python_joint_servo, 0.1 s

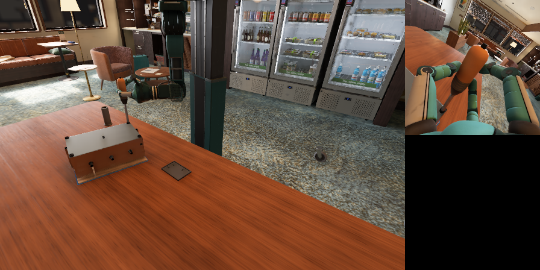R joints -58 -11 126 -85 -82 157, 365 13 292, 45 -89 -4, -89 -45 -1, 33, tips 0 -33 151, 18 10 149, -19 11 149. Torso joints 689. Base. Camera 618 1034 616, -49 -71 -50, -83 56 1
arm.servo_j([-1.010, -0.196, 2.197, -1.485, -1.433, 2.737])
arm.gripper.move(0.033)
arm.move_thumb(0.000, -0.033, 0.151)
arm.move_index(0.018, 0.010, 0.149)
arm.move_middle(-0.019, 0.011, 0.149)
torso.move(0.689)
base.move(0.000, 0.000, 0.000)

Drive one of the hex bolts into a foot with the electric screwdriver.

arm.servo_j([-1.009, -0.197, 2.192, -1.484, -1.432, 2.743])
arm.gripper.move(0.018)
arm.move_thumb(0.000, 0.002, 0.133)
arm.move_index(0.010, -0.011, 0.140)
arm.move_middle(-0.008, -0.011, 0.139)
